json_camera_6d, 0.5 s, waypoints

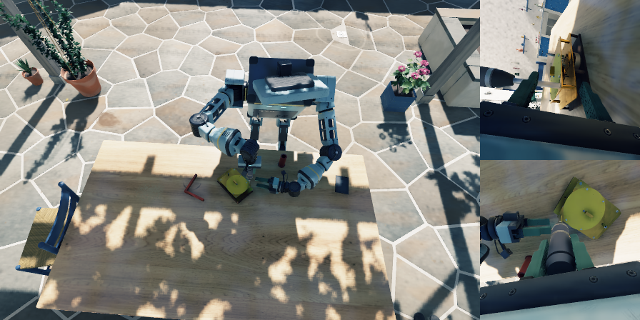R 50 57 1334, 3 50 87, -100 -4 6, 34. L 104 129 1486, -94 -16 29, 16 54 83, 66. Base. Camera 2187, 0 -50 -86
{"right": {"position": [0.050, 0.057, 1.334], "rotation": [-0.065, 0.865, -0.498, -0.997, -0.041, 0.059], "gripper": 0.034}, "left": {"position": [0.104, 0.129, 1.486], "rotation": [0.288, -0.825, 0.486, 0.158, 0.541, 0.826], "gripper": 0.066}, "base": [0.000, 0.000, 0.000]}

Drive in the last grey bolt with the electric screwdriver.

{"right": {"position": [0.053, 0.058, 1.334], "rotation": [-0.066, 0.869, -0.490, -0.998, -0.058, 0.030], "gripper": 0.024}, "left": {"position": [0.104, 0.129, 1.485], "rotation": [0.288, -0.825, 0.486, 0.159, 0.541, 0.826], "gripper": 0.066}, "base": [0.000, 0.000, 0.000]}
